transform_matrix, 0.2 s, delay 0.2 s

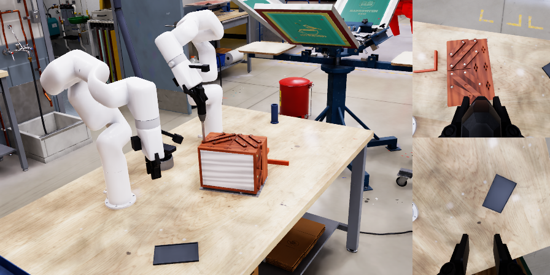R 399 -450 290, 0 0 -100, 88 -47 0, 34. L 281 -39 390, 53 8 -85, 16 -99 0, 32. Camera 1299 -1315 907, -57 73 -39, 80 59 -7
right matrix: 0.466 0.885 -0.001 0.399 0.885 -0.466 -0.001 -0.450 -0.002 -0.001 -1.000 0.290; gripper: 0.034
left matrix: 0.836 0.158 0.526 0.281 0.135 -0.987 0.081 -0.039 0.532 0.004 -0.847 0.390; gripper: 0.032

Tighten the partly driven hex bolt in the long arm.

left matrix: 0.838 0.158 0.522 0.282 0.134 -0.987 0.084 -0.038 0.529 0.000 -0.849 0.384; gripper: 0.000
